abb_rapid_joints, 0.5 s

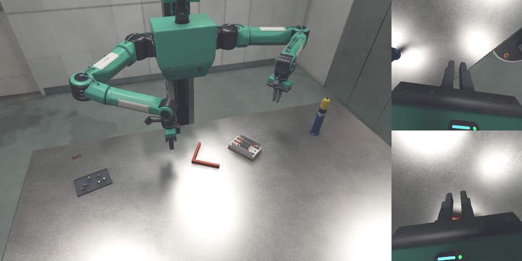R joints 88 42 -98 108 -95 80 -18, 551 -175 76, 1 1 -100, -99 10 -1, 16. L joints 84 81 -83 125 90 -91 -11, 434 401 153, 0 0 -100, -81 -58 1, 11. Torso joints 559. Base. Camera 1457 -287 943, -74 19 -65, 25 97 -1
T_ROB_R: MoveAbsJ [87.8,42.0,-98.3,107.7,-95.0,80.4,-17.9], vmax, fine, tool0;
T_ROB_R: g_MoveTo 15.7;
T_ROB_L: MoveAbsJ [83.9,81.2,-82.7,125.1,90.0,-91.5,-10.8], vmax, fine, tool0;
T_ROB_L: g_MoveTo 10.7;
Set_torso [559.0];
Set_base [0.0,0.0,0.0];

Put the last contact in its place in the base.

T_ROB_R: MoveAbsJ [86.8,59.3,-98.8,113.3,-96.5,79.8,-14.7], vmax, fine, tool0;
T_ROB_R: g_MoveTo 13.8;
T_ROB_L: MoveAbsJ [83.6,81.2,-83.0,125.1,89.6,-91.1,-10.7], vmax, fine, tool0;
Set_torso [562.0];
Set_base [0.0,0.1,0.0];
